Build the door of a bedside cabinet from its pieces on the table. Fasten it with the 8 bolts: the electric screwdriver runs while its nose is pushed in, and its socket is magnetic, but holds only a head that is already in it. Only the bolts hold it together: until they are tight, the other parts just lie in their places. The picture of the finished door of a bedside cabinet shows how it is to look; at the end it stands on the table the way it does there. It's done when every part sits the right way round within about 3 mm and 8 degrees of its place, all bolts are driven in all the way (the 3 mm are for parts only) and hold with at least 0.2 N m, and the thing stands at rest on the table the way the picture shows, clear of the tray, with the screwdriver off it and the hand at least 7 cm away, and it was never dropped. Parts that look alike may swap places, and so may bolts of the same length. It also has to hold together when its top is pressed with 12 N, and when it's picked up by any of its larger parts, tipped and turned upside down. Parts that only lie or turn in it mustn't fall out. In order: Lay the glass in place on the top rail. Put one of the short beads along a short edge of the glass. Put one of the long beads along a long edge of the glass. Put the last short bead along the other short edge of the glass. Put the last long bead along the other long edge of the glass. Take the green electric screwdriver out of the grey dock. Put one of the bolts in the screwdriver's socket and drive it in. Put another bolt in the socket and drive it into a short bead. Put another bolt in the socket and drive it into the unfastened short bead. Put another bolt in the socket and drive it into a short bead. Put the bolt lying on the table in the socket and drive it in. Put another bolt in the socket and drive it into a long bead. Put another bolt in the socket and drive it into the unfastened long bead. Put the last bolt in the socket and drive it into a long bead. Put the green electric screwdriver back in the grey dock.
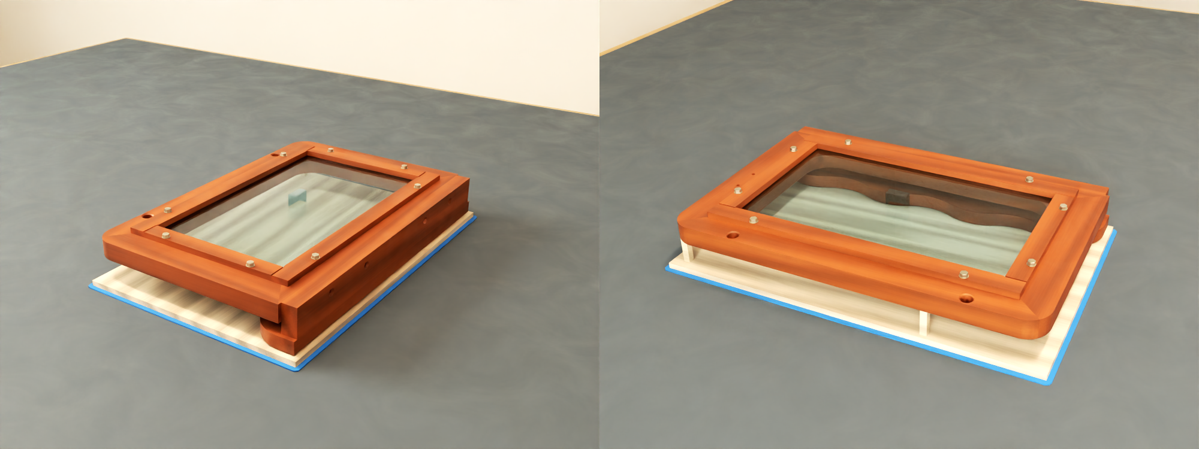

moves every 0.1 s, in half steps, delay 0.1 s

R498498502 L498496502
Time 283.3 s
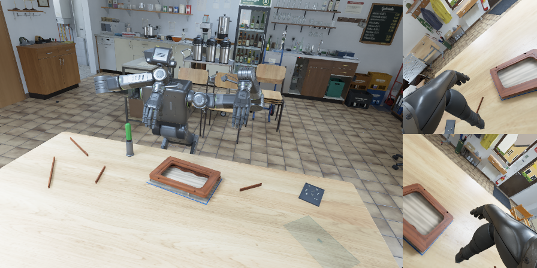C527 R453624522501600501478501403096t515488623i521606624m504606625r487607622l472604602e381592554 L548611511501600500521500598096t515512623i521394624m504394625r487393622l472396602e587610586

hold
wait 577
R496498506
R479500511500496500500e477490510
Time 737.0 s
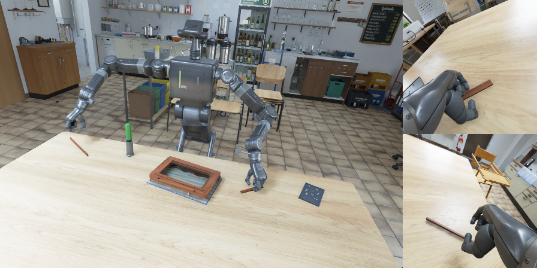C527 R330668566515598487429501430013t518527606i517567608m506544574r490540566l478539559e359587659 L577693487484598493458500591016t517474606i517431607m506456574r490460566l479461559e607631585

L504510496
L500510498
hold
hold
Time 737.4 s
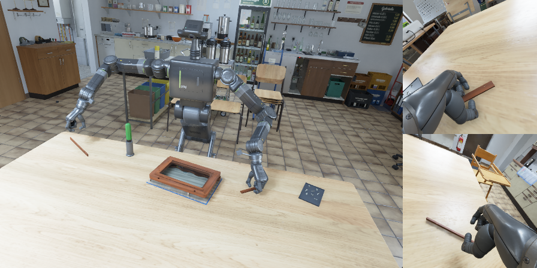C527 R330668566515598487429501430013t518527606i517567608m506544574r490540566l478539559e359587659 L577695487484598492458500591016t517474606i517431607m506456574r490460566l479461559e606632584

hold
hold
hold
hold
hold
hold
Lt500501501
hold
hold
hold
hold
hold
hold
Lt500502500
hold
hold
hold
Lt499501501
Lt499500501
hold
L502502500
L502502500
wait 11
Lt500500501
hold
hold
hold
hold
Lt499500500
Lt500500499
hold
hold
L502502500t500497500i500502500
L502504500i500503499r500500499
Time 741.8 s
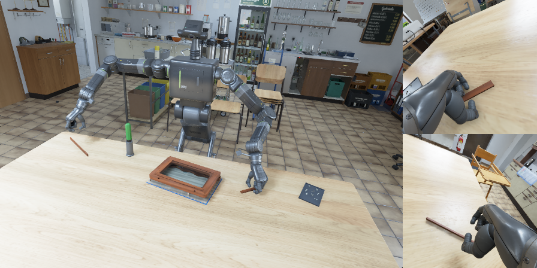C527 R330668566515598487429501430013t518527606i517567608m506544574r490540566l478539559e359587659 L577695487484598492458500591016t517474606i518432607m506456574r490460566l479461559e606632585

L502506500t500494499i500505498m500500497r500500497l500500498
Lt500493498i501507497l501500497
Li501505498m500500497r500500497
Lt500495499i500504499m500500497r500500497l501499497
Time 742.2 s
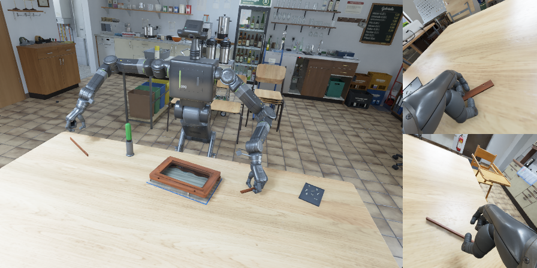C527 R330668566515598487429501430013t518527606i517567608m506544574r490540566l478539559e359587659 L577695487484598492458500591006t518468604i518438605m506456571r490460563l479461557e606632585

Lt500496500i500503500m500500497r500500497
L502502498m500500497r500500497l500500498
Lt501496500i501504500m500500497r500500497l500500498
Lt501495499i501505499m500500497l500500498
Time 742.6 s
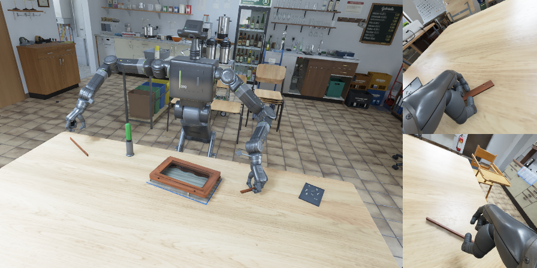C527 R330668566515598487429501430013t518527606i517567608m506544574r490540566l478539559e359587659 L577695487484598492458500591004t518467605i518439606m507456567r490460560l479461554e606632585

L502500498t501494499i501506499m500500497r500499497l500499498
L500494498t500494498m500500497
L500486500m500499498l500499499
L500474500t500493497i501507497m500499498r499499499l500499499
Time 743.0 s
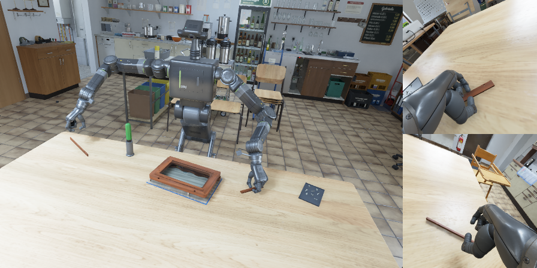C527 R330668566515598487429502430013t518527606i517567608m506544574r490540566l478539559e359587659 L577694487484598492458500591004t518467606i518440607m507456564r491459557l479460552e607632585

L500468500
L500470498t501492497r499499499l500499499
L500478498r500498499
L502488500
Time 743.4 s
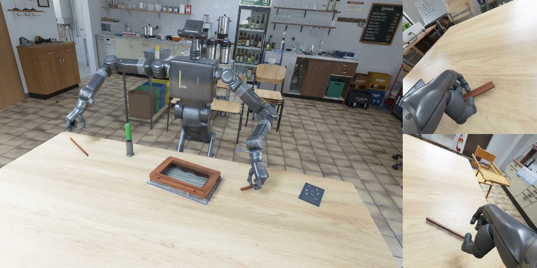C527 R330668566515598487429501430013t518527606i517567608m506544574r490540566l478539559e359587659 L577689487484598492458500591004t518466606i518440607m507455563r490457556l478458551e608630585

hold
hold
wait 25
Lt500493496
hold
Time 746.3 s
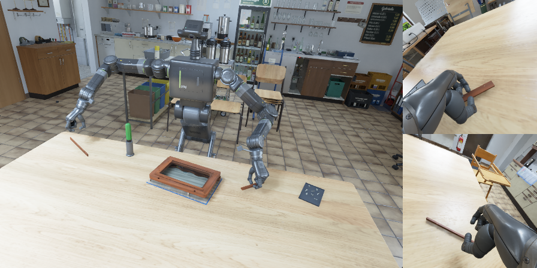C527 R330668566515598487429501430013t518527606i517567608m506544574r490540566l478539559e359587659 L577689487484598492458500591004t518466606i518440607m507455563r490457556l478458551e608629585

hold
hold
hold
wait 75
L498488498500498500500
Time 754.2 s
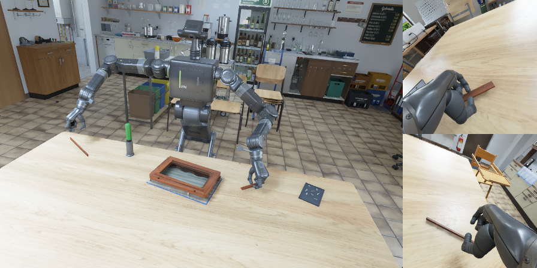C527 R330668566515598487429501430013t518527606i517567608m506544574r490540566l478539559e359587659 L577689487484598492458500591004t518466606i518440607m507455563r490457556l478458551e608629585

L492474497e506490494
L474464498500490502500
L452462499500482502500
L426464497500472502500
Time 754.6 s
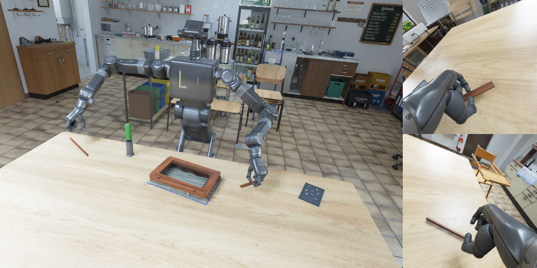C527 R330668566515598487429501430013t518527606i517567608m506544574r490540566l478539559e359588659 L571682487484598491450500587004t518466606i518440607m507455563r490457556l478458551e607629583

L408470494500466502500
L396478493500462502500
L394482493500460502500
L394484493498460502500e399536447
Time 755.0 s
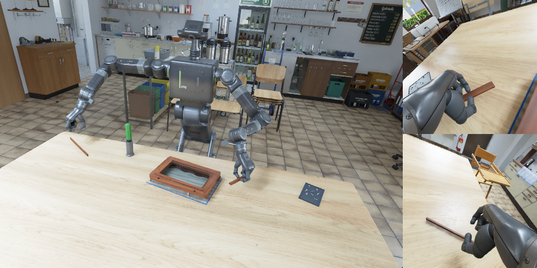C527 R330668566515598487429501430013t518527606i517567608m506544574r490540566l478539559e359588659 L554678486485598487433499574004t518466606i518440607m507455563r490457556l478458551e593639574

L396484493498460502500
L398484495498462502500
L396486497500462502500
L406494500498466502500
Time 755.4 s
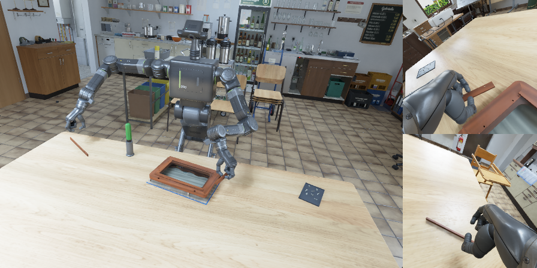C527 R330668566515598487429502430013t518527606i517567608m506544574r490540566l478539559e359588659 L534676484487598482416499554004t518466606i518440607m507455563r490457556l478458551e572643565

R502496500 L420502499498470502500
L446514500498480502500
L470520500500488502500
L490522501500494500500e486502497
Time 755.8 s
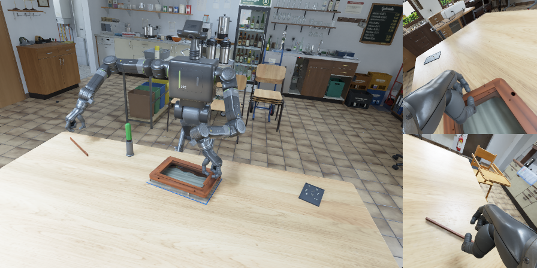C527 R330668565515598487429502430013t518527606i517567608m506544574r490540566l478539559e359588659 L522678484490597479408499540004t518466606i518440607m507455563r490457556l478458551e558644562

L500520500
L502514498
L502510498
hold
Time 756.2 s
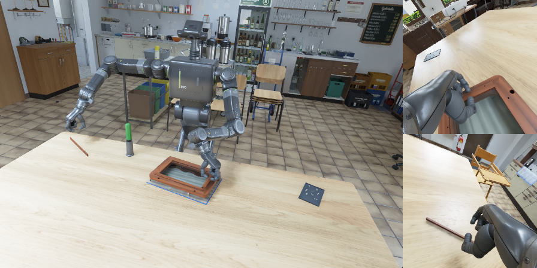C527 R330668565515598487429502430013t518527606i517567608m506544574r490540566l478539559e359588659 L521681484490597479408499540004t517466606i518440607m507455563r490457556l478458551e557645562

hold
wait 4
Lt501493497
hold
hold
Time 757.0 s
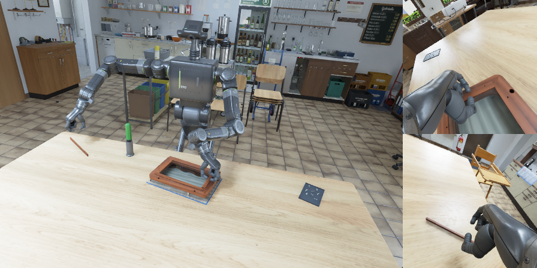C527 R330668565515598487429502430013t518527606i517567608m506544574r490540566l478539559e359588659 L521681484490597479408499540004t518466606i518440607m507455563r490457556l478458551e557645562

Li501507496
hold
hold
hold
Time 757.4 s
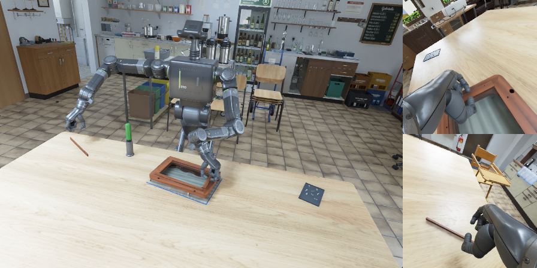C527 R330668565515598487429502430013t518527606i517567608m506544574r490540566l478539559e359588659 L521681484490597479408499540004t518466606i518440607m507455563r490457556l478458551e557645562

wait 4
Lt500493497
hold
hold
hold
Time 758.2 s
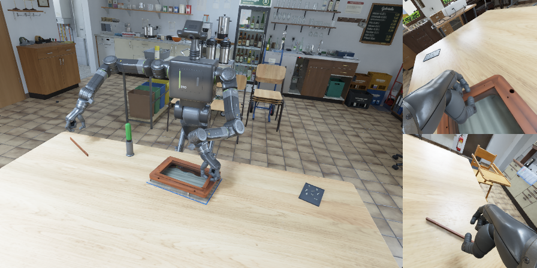C527 R330668565515598487429502430013t518527606i517567608m506544574r490540566l478539559e359588659 L521681484490597479408499540004t518466606i518440607m507455563r490457556l478458551e557645562

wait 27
Lt500492496
hold
hold
hold
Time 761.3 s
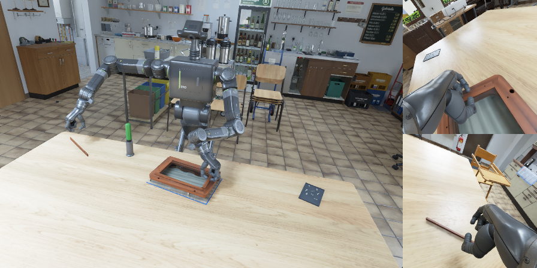C527 R330668565515598487429502430013t518527606i517567608m506544574r490540566l478539559e359588659 L521681484490597479408499540004t517466606i518440607m507455563r490457556l478458551e557645562

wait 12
Li501507497
hold
hold
hold
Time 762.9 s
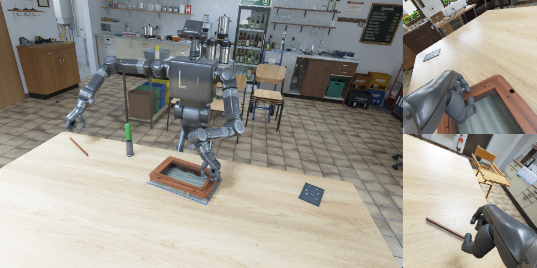C527 R330668565515598487429502430013t518527606i517567608m506544574r490540566l478539559e359588659 L521681484490597479408499540004t517466606i518440607m507455563r490457556l478458551e557645562

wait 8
Lt501493496
hold
L502502500500500504500
L502504500497502508500
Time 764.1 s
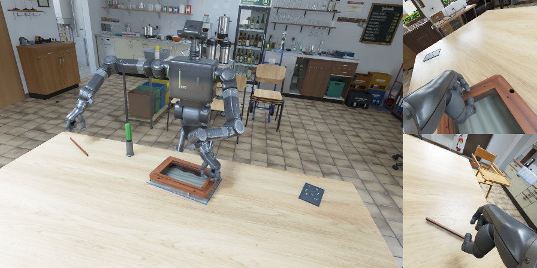C527 R330668565515598487429502430013t518527606i517567608m506544574r490540566l478539559e359588659 L521681484490597479408499540004t517466606i518440608m507455563r490457556l478458551e557645562

L504506502495502510500
L504506502495502508500
L504506502498500506500
L502506500
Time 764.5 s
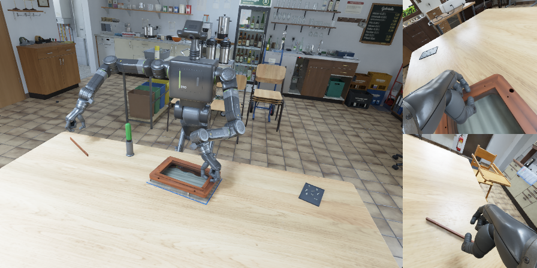C527 R330668565515598487429502430013t518527606i517567608m506544574r490540566l478539559e359588659 L521682484484596477409495541004t517466606i518440608m507455563r490457556l478458551e559646564

L500504500
L498504500
L496504502
Lt501493497
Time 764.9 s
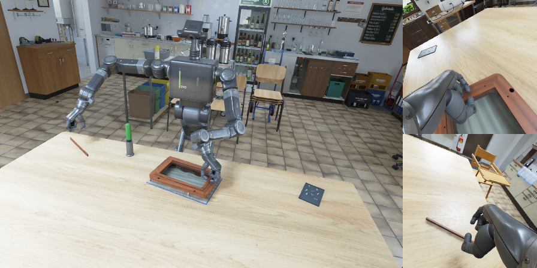C527 R330668566515598487429502430013t518527606i517567608m506544574r490540566l478539559e359588659 L521683484484596477409494540004t517466606i518440608m507455563r490457556l478458551e559646564

L496504504
hold
L498504502
hold
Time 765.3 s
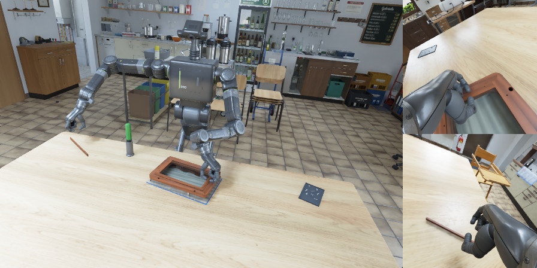C527 R330668566515598487429502430013t518527606i517567608m506544574r490540566l478539559e359588659 L521683484484596477409494540004t517466606i518440607m507455563r490457556l478458551e559647564

L500504500
hold
hold
hold
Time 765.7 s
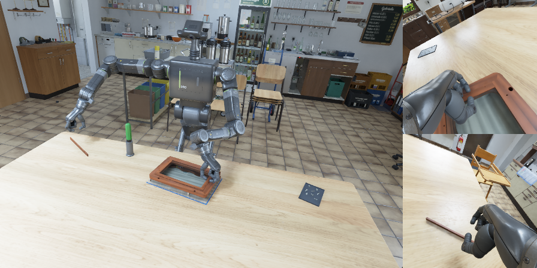C527 R330668566515598487429502430013t518527606i517567608m506544574r490540566l478539559e359588659 L521683484484596477409494540004t517466606i518440607m507455563r490457556l478458551e559647564

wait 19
Li501507496
hold
hold
hold
hold
hold
hold
hold
hold
hold
hold
hold
hold
hold
hold
hold
hold
Li501507497
hold
hold
hold
hold
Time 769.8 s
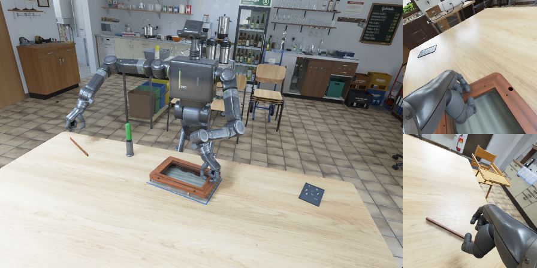C527 R330668566515598487429502430013t518527606i517567608m506544574r490540566l478539559e359588659 L521683484484596477409494540004t517466606i518440607m507455563r490457556l478458551e559647564

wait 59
L500504502500500500500
L500504502500498500500
L500502502
L500500502500496500500t501492496
L498500502500496500500
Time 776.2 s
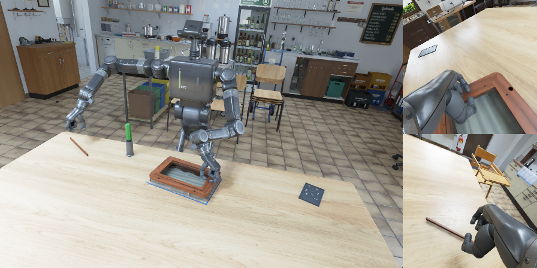C527 R330668566515598487429502430013t518527606i517567608m506544574r490540566l478539559e359588659 L520683484484596476408495539004t517466606i518440607m507455563r490457556l478458551e558647564

L498500504500494500500
hold
hold
hold
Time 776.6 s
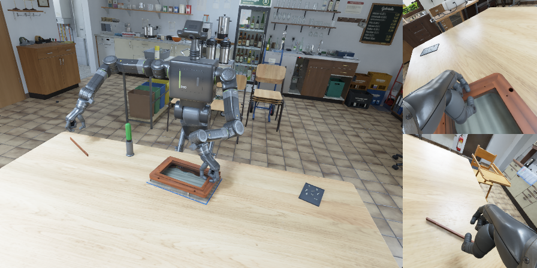C527 R330668565515598487429502430013t518527606i517567608m506544574r490540566l478539559e359588659 L520683484485596476407495537004t517466606i518439607m507455563r490457556l478458551e557647564

hold
hold
hold
Lt501493497
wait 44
Lt502494498
hold
hold
hold
hold
